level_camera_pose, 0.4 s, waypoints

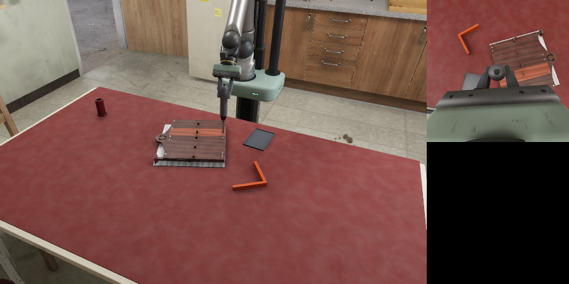R 45 624 1199, -13 81 -57, -97 0 23, 31. Base. Camera 1616, 0 58 81, 100 0 0
R511656550487581443403500523031 B500500500

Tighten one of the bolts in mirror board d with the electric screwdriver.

R511656550487581443403500523000
